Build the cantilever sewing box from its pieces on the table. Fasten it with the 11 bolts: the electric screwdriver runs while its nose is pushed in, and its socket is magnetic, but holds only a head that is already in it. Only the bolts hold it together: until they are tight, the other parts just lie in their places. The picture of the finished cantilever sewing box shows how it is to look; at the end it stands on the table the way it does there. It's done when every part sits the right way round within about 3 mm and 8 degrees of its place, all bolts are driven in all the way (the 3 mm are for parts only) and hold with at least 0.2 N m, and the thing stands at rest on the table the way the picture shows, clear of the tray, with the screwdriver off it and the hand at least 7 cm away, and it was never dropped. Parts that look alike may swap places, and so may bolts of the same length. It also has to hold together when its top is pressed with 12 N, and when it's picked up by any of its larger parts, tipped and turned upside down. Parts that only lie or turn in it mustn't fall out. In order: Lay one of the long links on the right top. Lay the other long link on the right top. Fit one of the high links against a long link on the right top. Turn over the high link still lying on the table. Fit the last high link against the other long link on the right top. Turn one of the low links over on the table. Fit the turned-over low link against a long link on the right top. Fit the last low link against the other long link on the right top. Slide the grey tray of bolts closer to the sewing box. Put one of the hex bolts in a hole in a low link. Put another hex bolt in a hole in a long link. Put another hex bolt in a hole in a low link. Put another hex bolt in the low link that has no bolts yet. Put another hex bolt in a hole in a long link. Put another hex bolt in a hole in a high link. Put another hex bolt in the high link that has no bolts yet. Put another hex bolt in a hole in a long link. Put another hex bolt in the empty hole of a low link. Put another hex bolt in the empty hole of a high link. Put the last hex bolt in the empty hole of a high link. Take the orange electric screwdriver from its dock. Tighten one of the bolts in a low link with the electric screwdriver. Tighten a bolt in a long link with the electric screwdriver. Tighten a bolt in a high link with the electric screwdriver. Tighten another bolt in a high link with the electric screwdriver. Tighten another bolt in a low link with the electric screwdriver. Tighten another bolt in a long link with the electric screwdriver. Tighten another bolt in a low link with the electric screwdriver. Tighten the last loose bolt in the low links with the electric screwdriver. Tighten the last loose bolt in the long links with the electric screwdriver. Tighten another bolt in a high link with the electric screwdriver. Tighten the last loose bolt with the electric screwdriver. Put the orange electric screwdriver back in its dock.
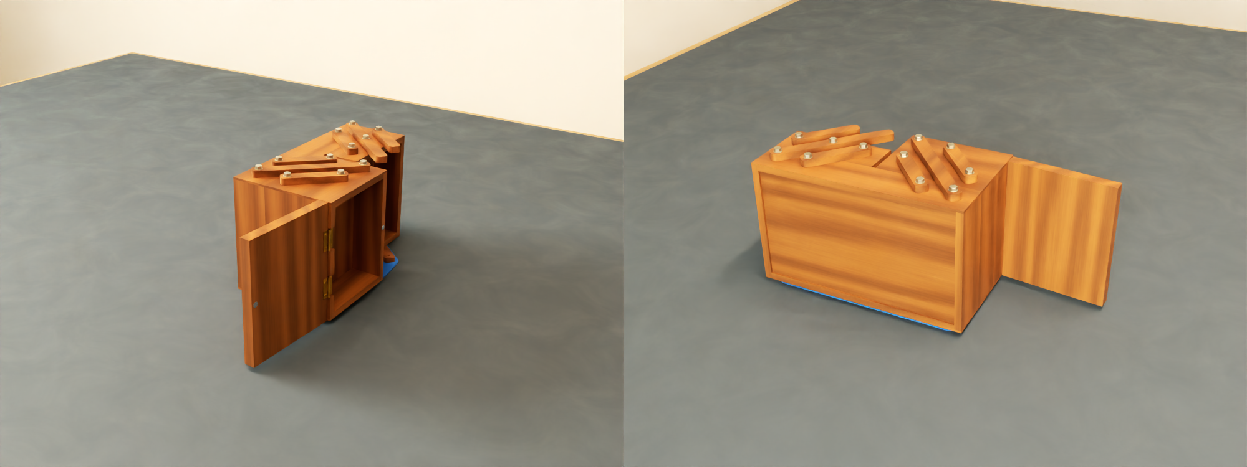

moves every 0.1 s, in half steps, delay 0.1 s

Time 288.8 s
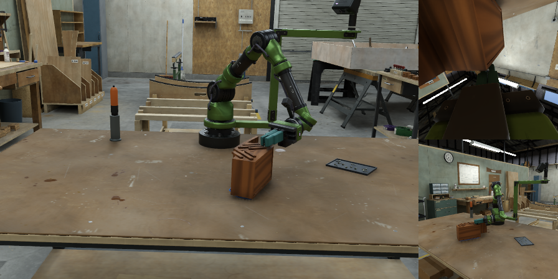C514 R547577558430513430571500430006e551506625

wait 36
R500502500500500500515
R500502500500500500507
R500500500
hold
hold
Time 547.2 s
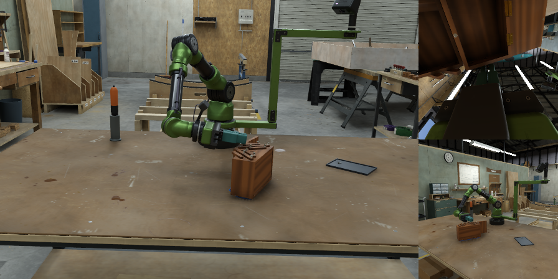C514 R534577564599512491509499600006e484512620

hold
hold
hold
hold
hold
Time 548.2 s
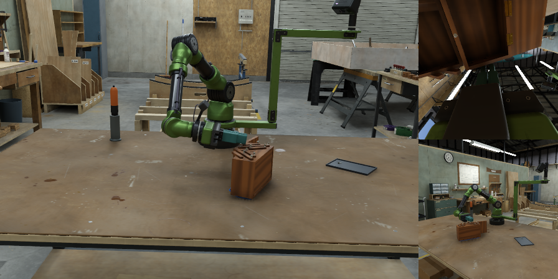C514 R534577564599512491509499600006e484512620

hold
hold
hold
hold
hold
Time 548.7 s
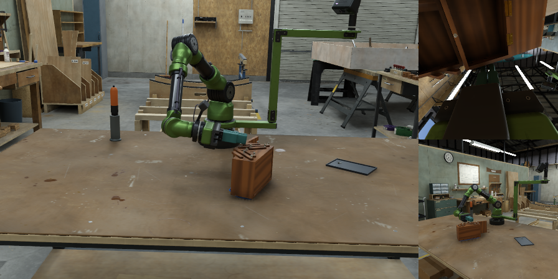C514 R534577564599512491509499600006e484512620

hold
hold
hold
hold
hold
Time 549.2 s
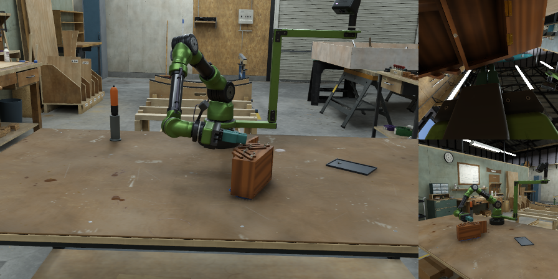C514 R534577564599512491509499600006e484512620

hold
hold
hold
hold
hold
hold
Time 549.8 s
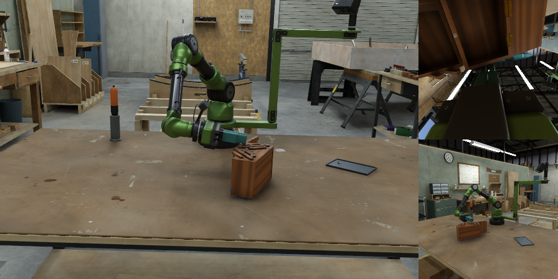C514 R534577564599512491509499600006e484512620

hold
R500502500500500500515
R500502500500500500507
hold
hold
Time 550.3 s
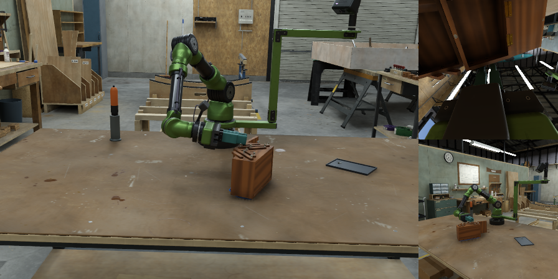C514 R534577564599512491509499600018e484512620

hold
hold
R500496500
R500488500
R502478501500498500500
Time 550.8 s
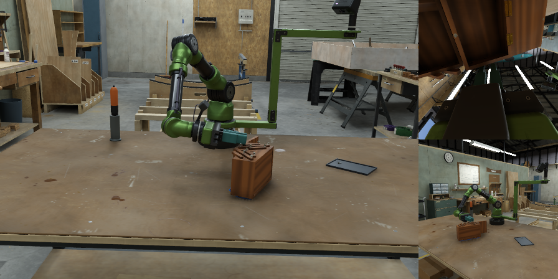C514 R534577563599512491509499600013e484512620

R506470502499492504500
R515470506499482512513
R529478510500466522500
R542486514497452529500
R550492515493440536500
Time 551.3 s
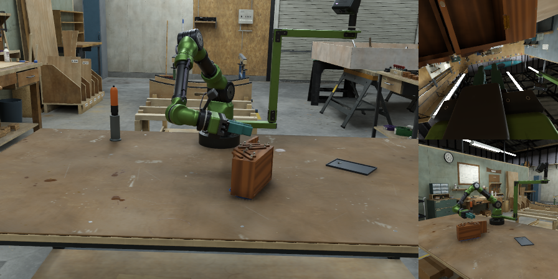C514 R539570565597523509491500600024e488508621

R554496520489434538500
R555496523484434538500
R553496526478434536500
R551496527473434533500
R549496528470434530500
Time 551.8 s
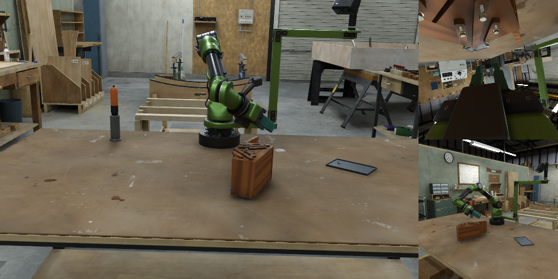C514 R553569571563557553436500576026e504509614

R548494530468434526500
R546496531464432521500
R548498532463432516500
R549498531461434512500
R548498530459434506500
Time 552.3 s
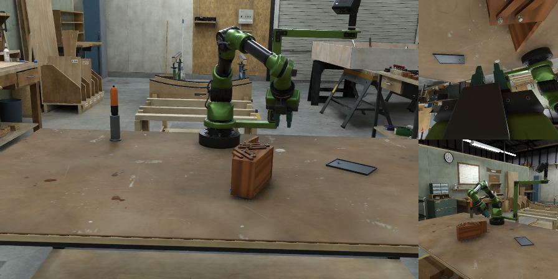C514 R567568580514584553403500524026e521505616

R549500528460432502500
R551500527462432496500
R554500527465430491500
R555500525469428489500
R558502525475428488500
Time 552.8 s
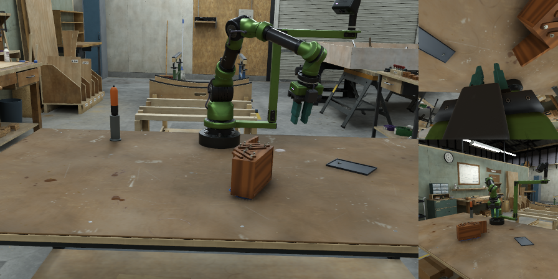C514 R582568588491598517411500454026e530494629

R563504525483426486500
R567508526487424487500e507502500
R569516530492422490500
R569524530497422493500
R570536533499422497500
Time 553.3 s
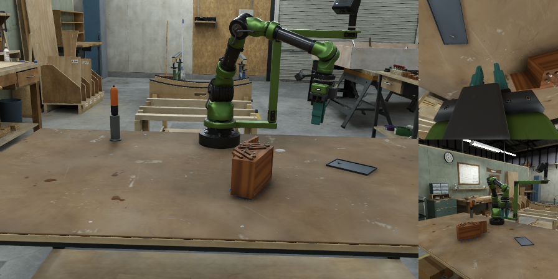C514 R597571595495600503456500410026e533494630

R567550533499424497500
R560566536501426498500
R555578537500432500500
R547586537500438500500
R541586535500446500500
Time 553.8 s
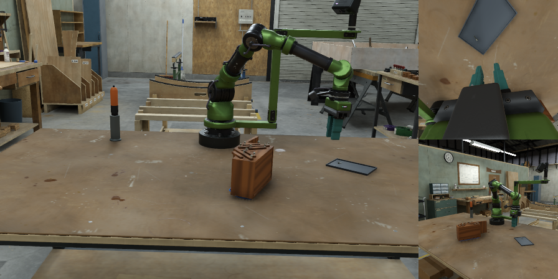C514 R613587604495600500522501403026e544503624

R534576528500456500500
R528564523499464497500
R517550514499476497500e517530485
R510536507500488500500
R505518503
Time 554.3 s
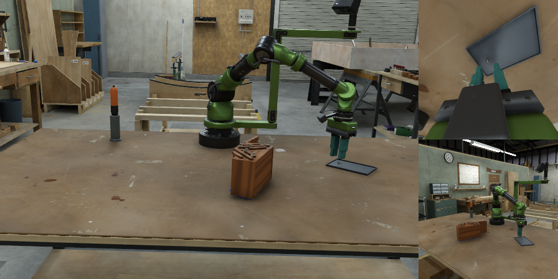C514 R620606610496600498554501416026e554515619

R502504501
hold
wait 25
R500500500500500500485
R500504500
R500508500
